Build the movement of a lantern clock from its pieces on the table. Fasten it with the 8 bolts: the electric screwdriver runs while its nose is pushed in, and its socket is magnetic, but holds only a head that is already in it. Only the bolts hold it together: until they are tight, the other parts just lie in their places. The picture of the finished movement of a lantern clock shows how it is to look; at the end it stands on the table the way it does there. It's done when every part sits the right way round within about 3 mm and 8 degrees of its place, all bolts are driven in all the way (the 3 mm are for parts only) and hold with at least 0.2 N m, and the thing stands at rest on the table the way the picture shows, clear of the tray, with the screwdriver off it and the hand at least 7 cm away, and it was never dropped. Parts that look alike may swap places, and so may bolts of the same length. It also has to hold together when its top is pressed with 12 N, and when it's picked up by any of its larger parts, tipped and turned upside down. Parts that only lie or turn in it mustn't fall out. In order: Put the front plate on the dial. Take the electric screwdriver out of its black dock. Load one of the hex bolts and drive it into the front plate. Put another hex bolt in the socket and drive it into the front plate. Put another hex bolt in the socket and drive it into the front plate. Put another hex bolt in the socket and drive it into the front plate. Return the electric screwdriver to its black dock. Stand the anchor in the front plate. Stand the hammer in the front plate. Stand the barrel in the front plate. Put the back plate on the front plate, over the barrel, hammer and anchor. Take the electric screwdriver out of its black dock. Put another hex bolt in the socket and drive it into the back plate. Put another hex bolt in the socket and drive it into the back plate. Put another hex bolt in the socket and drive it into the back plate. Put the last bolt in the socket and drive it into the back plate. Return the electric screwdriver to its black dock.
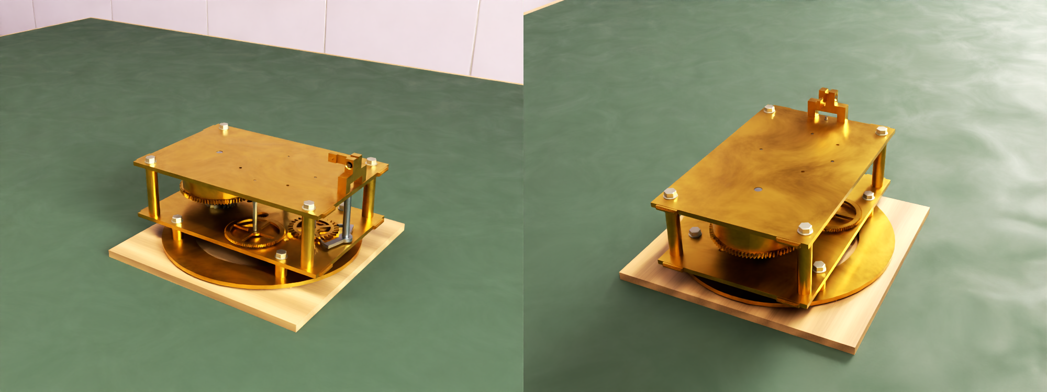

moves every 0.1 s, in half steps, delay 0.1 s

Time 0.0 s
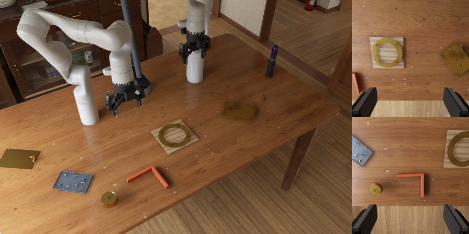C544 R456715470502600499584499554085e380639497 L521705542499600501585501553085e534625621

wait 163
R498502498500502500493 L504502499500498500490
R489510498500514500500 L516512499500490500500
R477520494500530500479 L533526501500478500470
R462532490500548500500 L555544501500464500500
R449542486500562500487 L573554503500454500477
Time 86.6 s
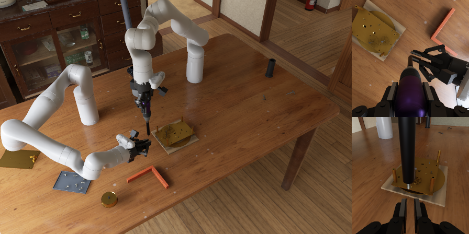C544 R470782493558540571578499438010e350726453 L469729495501600500463501407033e485661570

hold
hold
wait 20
R498500498498500500500 L500498502
R489500492488500504500 L507498517
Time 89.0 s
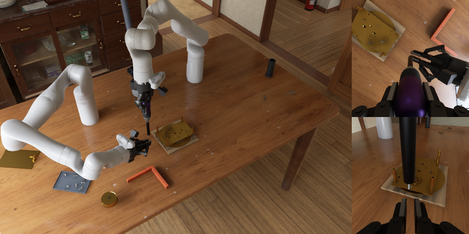C544 R470782493557540571578499438010e350726453 L469729495502600500463501407033e485661570

R477500483477500510500 L514498536e487464549
R462500476464500516500 L523496557498500500500
R451502469455500521500 L530496572
R441500463447500525500 L536496583
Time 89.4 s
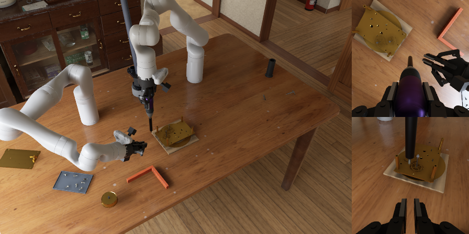C544 R462782487552561559579492439010e347706457 L473729506501600499463500407033e483651584

R435500460442498527500 L538496589
R428498455438496530500e517334570 L533512582
R425498451438494530503 L526536563
R423498449440490530500 L516558538
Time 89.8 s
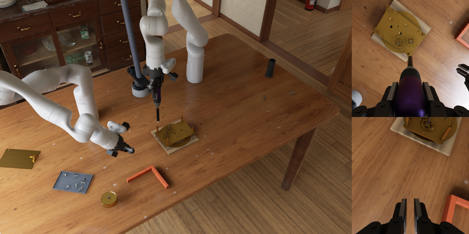C544 R447783477535590527583483447010e350673471 L480733522501600499463500407033e487640599

R421500448442486529500 L506562515
R417498446448482527500 L500558502
R415498447453480524496 L500550498
R413498447459478523500 L500528498e487510494
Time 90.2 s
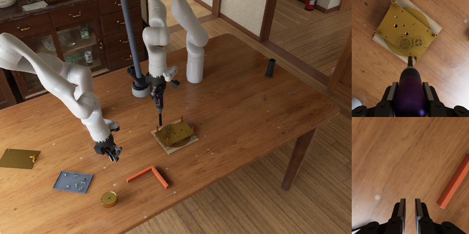C544 R429782464516598493592482464012e358651487 L481745524501600500463500407033e485642598

R413498447467474521500 L500510500
R413498449473472519500
R418498452480472515500
R424498457486472514500e459502521
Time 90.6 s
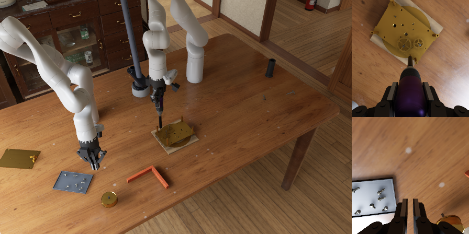C544 R412782453507597476599490487007e357645496 L481747524501600500463500407033e484642598

R424498457490472514500
R429504459494474511500
R433510460495476509500
R455522473497482507500
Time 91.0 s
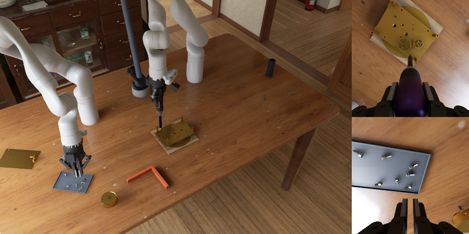C544 R397782445504596472600497507007e346648499 L481747524501600500463500407033e484642598

R479532485
R497528496
hold
R502500502
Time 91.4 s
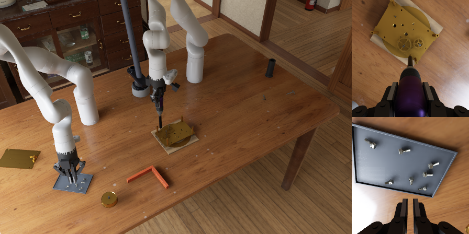C544 R394787443504596471599499510007e345651495 L481747524501600500463500407033e484642598

hold
hold
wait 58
R500504500 L500502500
R500514498 L502512500
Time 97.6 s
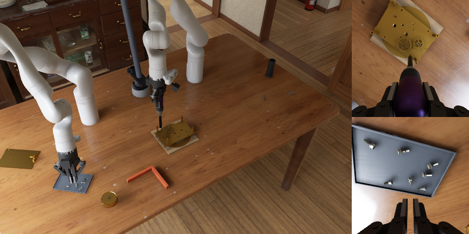C544 R394787443504596471599499510007e345651495 L481747524501600500463500407033e484642598

R502528498 L502518500
R500538498 L502512500
R500540500 L500504498
R498532500 L500502500
